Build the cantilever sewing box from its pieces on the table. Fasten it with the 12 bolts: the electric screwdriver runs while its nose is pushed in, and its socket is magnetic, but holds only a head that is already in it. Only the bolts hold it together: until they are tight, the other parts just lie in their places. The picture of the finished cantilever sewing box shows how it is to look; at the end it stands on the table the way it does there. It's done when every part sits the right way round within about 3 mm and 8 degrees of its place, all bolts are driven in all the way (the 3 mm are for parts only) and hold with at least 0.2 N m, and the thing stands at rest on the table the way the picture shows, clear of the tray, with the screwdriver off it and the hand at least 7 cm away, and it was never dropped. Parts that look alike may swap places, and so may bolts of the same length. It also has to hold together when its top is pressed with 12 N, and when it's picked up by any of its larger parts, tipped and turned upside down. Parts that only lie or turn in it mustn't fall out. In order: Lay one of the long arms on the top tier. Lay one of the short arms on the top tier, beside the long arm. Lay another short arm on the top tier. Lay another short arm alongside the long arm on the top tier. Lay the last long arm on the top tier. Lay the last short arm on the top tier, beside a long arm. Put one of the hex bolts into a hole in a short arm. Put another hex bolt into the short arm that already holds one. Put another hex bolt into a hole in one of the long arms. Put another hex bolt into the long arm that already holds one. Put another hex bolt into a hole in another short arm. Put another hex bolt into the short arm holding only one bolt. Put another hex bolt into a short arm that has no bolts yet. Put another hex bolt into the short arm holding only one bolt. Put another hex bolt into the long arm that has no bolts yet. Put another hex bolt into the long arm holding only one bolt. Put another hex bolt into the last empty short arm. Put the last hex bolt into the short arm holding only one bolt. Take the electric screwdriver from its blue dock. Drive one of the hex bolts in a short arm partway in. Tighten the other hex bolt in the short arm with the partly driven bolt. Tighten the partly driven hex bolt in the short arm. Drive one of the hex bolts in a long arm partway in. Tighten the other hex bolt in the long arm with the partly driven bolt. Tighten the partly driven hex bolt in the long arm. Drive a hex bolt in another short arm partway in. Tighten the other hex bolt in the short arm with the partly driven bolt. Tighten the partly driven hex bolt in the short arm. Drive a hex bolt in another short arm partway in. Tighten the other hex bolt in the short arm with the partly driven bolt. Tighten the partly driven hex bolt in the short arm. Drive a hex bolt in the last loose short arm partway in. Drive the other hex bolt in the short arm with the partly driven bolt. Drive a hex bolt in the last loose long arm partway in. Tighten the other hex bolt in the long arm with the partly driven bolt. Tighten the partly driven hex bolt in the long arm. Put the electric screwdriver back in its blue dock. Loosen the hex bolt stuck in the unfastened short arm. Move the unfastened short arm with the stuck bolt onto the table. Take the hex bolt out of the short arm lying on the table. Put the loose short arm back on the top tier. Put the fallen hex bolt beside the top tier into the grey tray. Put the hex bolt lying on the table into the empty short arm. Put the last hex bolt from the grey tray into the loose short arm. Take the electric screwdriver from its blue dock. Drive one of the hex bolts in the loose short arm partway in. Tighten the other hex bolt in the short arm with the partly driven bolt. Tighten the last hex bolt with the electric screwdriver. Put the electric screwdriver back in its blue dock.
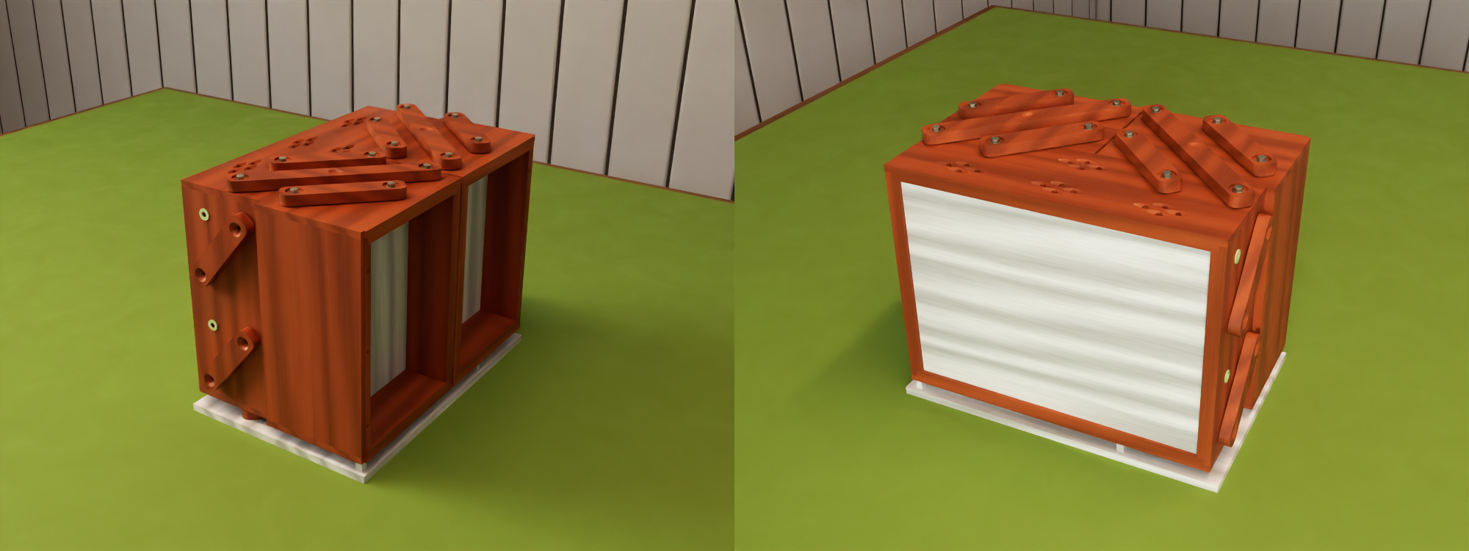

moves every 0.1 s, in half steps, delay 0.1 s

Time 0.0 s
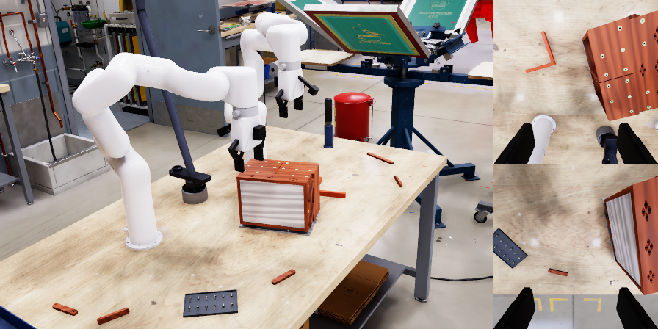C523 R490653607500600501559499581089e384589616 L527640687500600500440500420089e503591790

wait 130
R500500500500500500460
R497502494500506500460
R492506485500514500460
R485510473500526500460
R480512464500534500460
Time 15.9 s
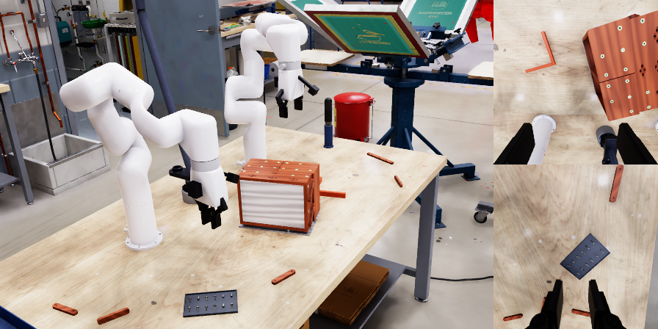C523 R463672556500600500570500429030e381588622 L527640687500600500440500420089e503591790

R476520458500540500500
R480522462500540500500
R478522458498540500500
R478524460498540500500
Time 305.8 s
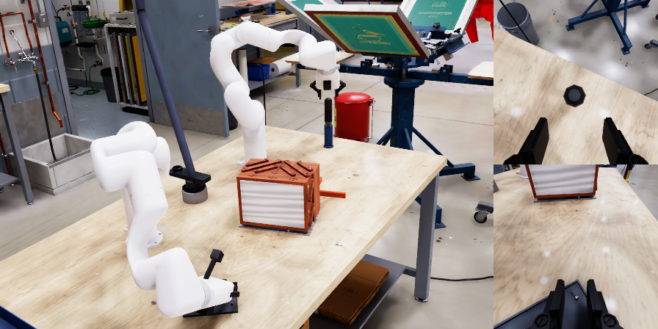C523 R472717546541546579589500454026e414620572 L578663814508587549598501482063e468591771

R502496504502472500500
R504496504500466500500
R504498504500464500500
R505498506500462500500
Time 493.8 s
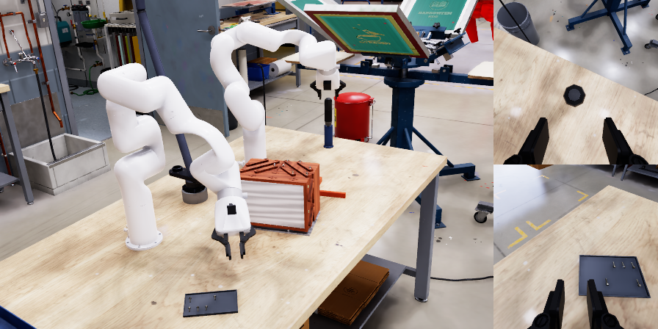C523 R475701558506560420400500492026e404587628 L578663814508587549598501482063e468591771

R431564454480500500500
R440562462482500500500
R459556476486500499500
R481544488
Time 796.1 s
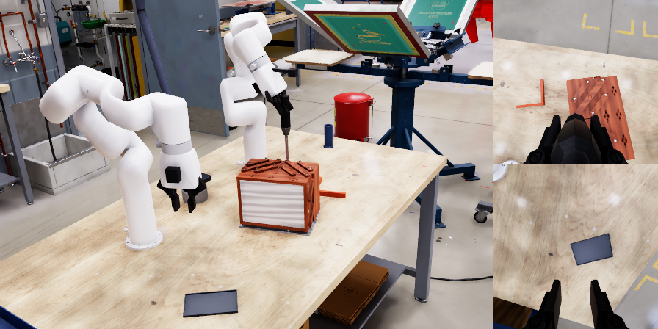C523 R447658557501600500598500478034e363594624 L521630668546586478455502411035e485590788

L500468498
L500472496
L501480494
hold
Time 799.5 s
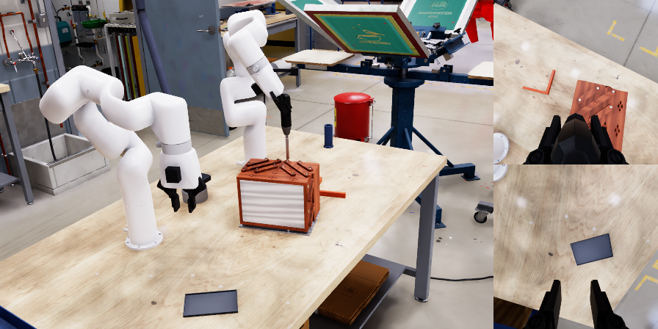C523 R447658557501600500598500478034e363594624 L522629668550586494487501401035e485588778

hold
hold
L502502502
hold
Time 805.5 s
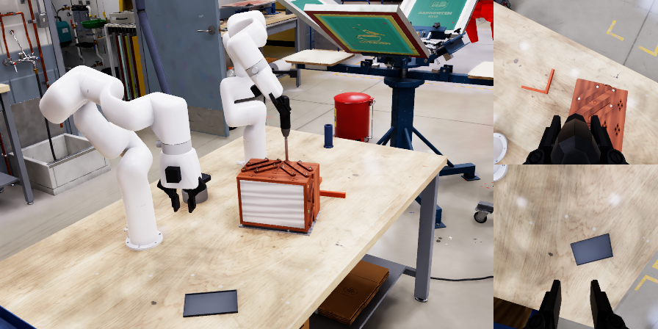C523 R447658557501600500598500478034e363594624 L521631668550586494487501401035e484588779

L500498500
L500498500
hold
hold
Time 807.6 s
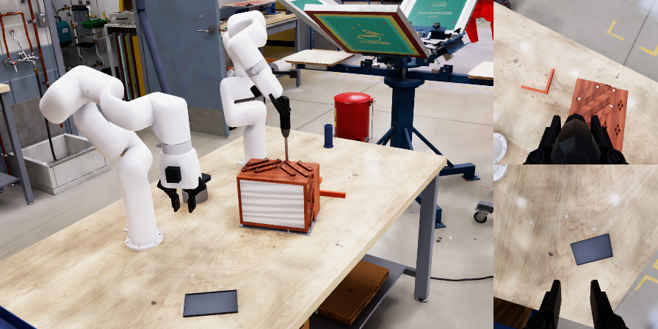C523 R447658557501600500598500478034e363594624 L521631668550586494487500401035e484588779

hold
L500512502
hold
hold
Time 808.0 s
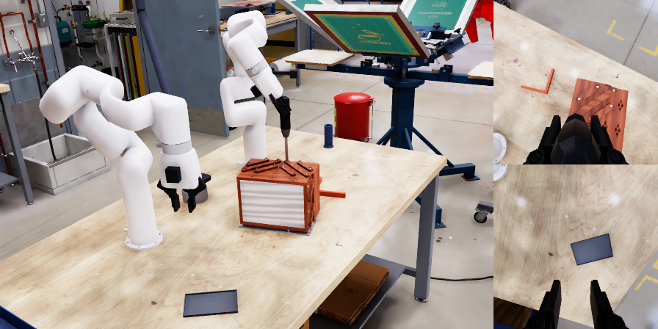C523 R447658557501600500598500478034e363594624 L521632668550586494487500401035e484588779

hold
L502512502
hold
hold
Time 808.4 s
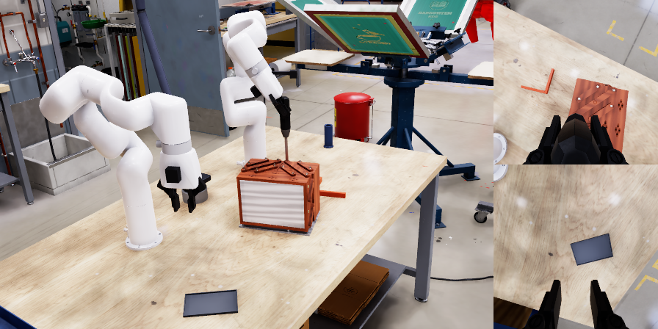C523 R447658557501600500598500478034e363594624 L521632668550586494487500401035e484588779

L500512500
hold
hold
L502512502
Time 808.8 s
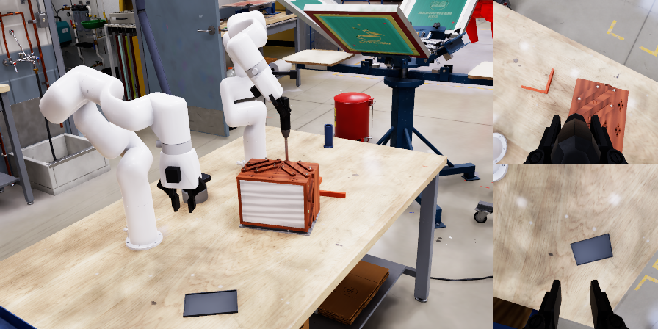C523 R447658557501600500598500478034e363594624 L521632668550586494487501401035e484588778

hold
hold
hold
L500512502
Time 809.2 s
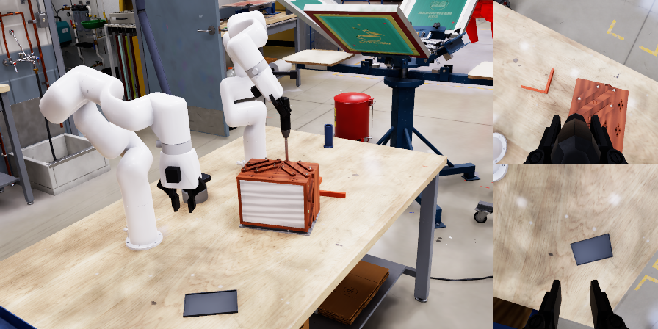C523 R447658557501600500598500478034e363594624 L521632668550586494487500401035e485588778

hold
hold
hold
hold
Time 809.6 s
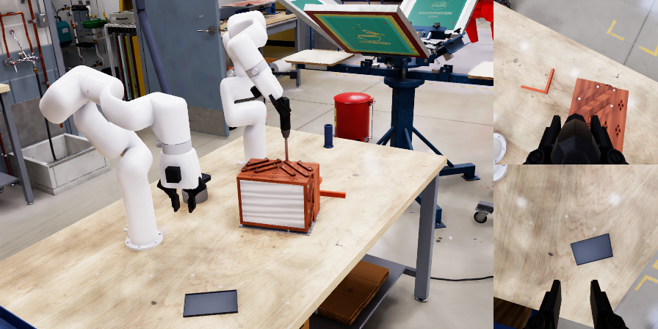C523 R447658557501600500598500478034e363594624 L521632668550586494487500401035e484588779

hold
hold
hold
hold
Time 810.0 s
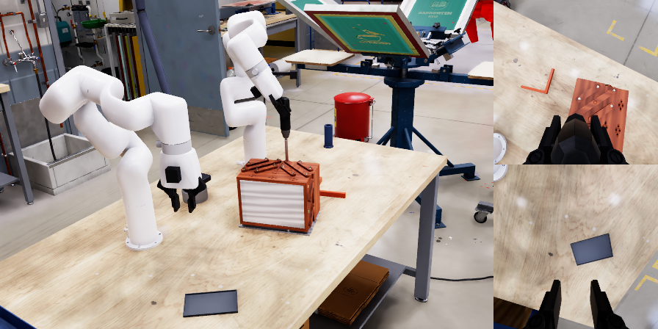C523 R447658557501600500598500478034e363594624 L521632668550586494487500401035e484588779

hold
hold
hold
L500512500
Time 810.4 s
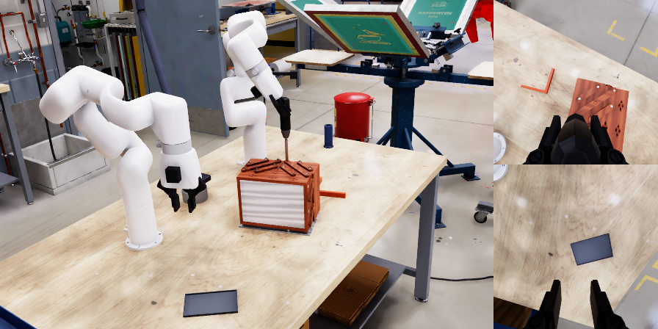C523 R447658557501600500598500478034e363594624 L521632668550586494488500401035e484588779

hold
L500510502502500500500
L500504500
L500498500
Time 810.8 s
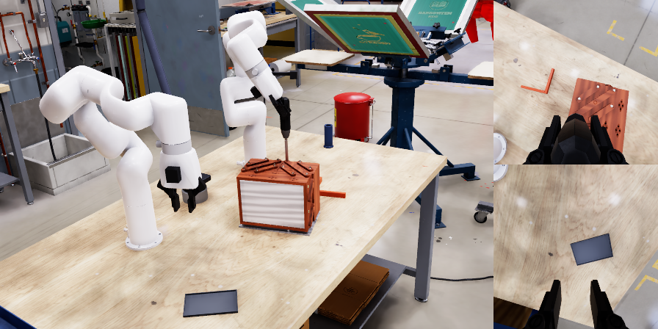C523 R447658557501600500598500478034e363594624 L521632668550586494488500401035e484588778

L502496498
L502496498
hold
hold
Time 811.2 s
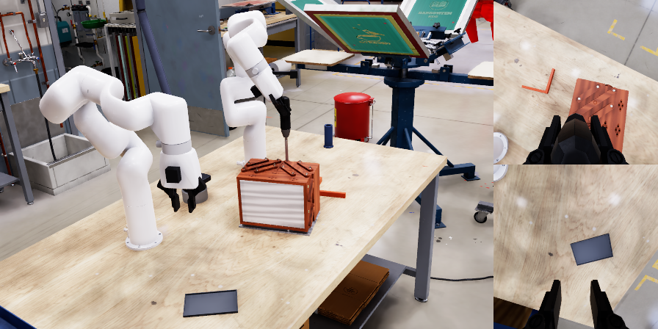C523 R447658557501600500598500478034e363594624 L521631668550586495488501401035e485588778

hold
hold
hold
hold
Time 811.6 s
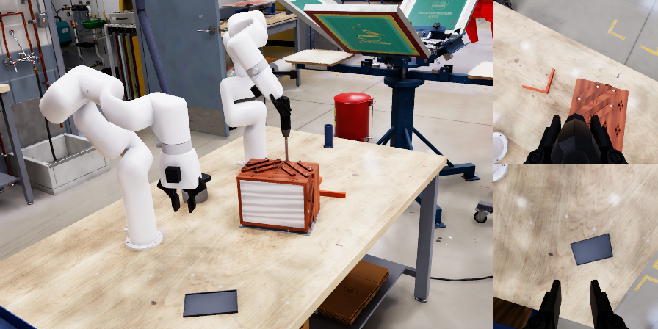C523 R447658557501600500598500478034e363594624 L521631668550586495488501401035e485588777

L500492500
L500482500
L500472498
L503466492500502498500
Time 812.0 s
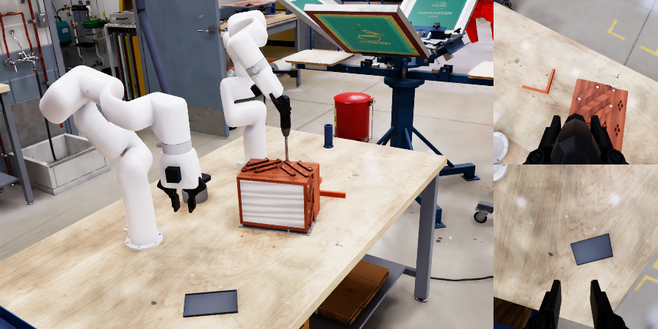C523 R447658557501600500598500478034e363594624 L522630668550586495488501401035e485588777

L510476475500508500500
L523478450500516500500
L533484428500522500500
L538488416500526500500
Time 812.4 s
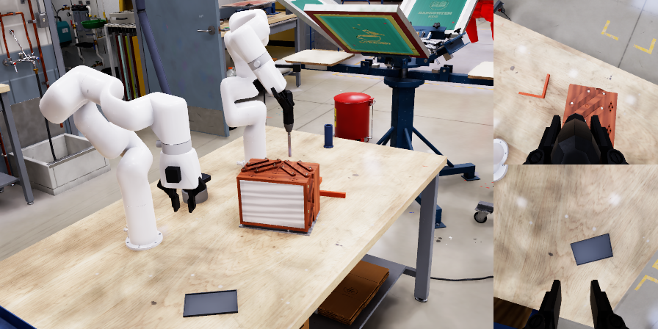C523 R447658557500600500598500478034e363594624 L524625661550586491480501402035e486587773

L542490412498528500500
L542494414498528500500
L537498424498526498500
L527498445500520498500
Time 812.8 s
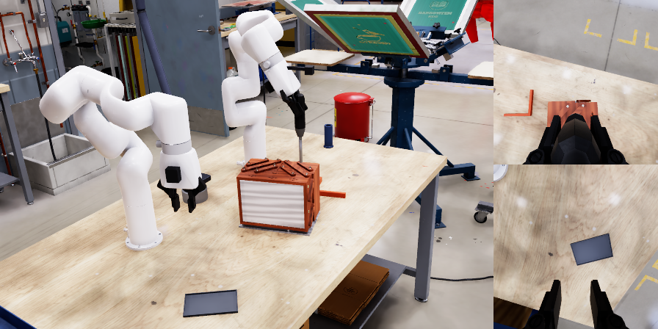C523 R447658557501600500598500478034e363594624 L533624643547587482462501408035e491586761

L517496464498514498500
hold
hold
L498496500500500500500
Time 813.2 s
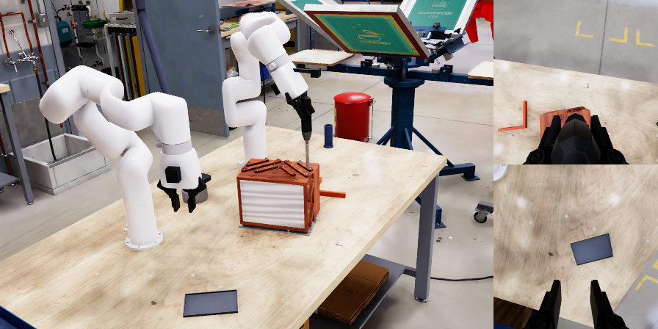C523 R447658557501600500598500478034e363594624 L536624637546586478454501411035e493587756

hold
hold
hold
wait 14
L498504502
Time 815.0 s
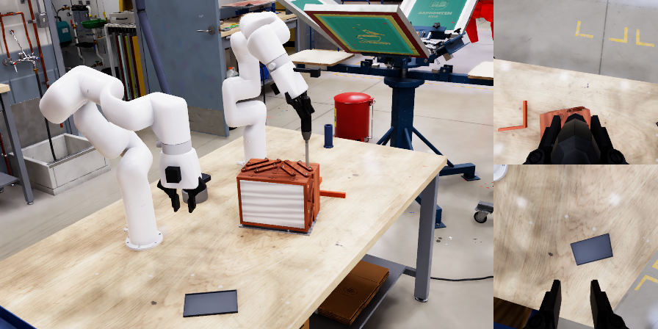C523 R447658557501600500598500478034e363594624 L536624637546586478454501411035e493587756

L496510502
L496516502
L494518503
L496518502
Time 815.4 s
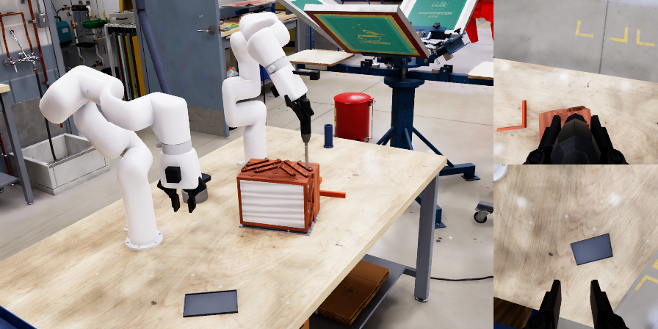C523 R447658557501600500598500478034e363594624 L535626637546586478455501411035e493587756

L498516502
L500512500
L500510500
L500508500
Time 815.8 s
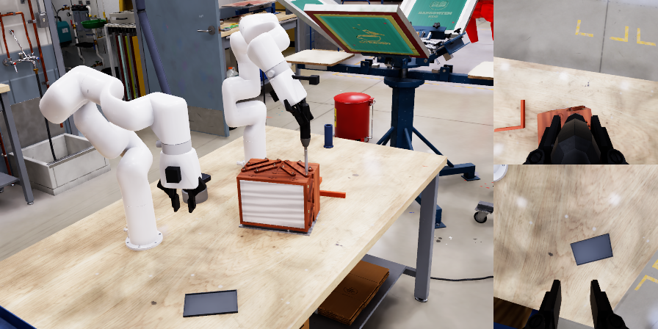C523 R447658557501600500598500478034e363594624 L535630637546586478455501411035e493587757

hold
L498502500
L500504500
L500506500
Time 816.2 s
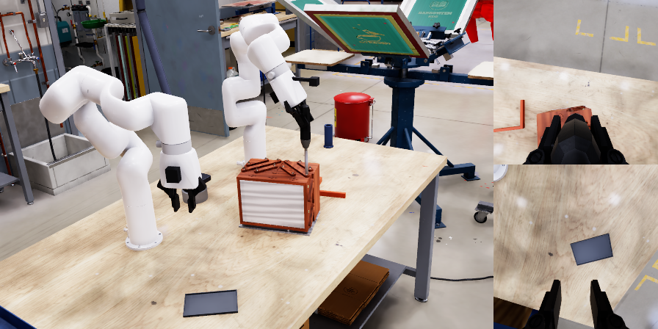C523 R447658557501600500598500478034e363594624 L535630637546586478455501411035e493587757

hold
L500508500
hold
L500506500
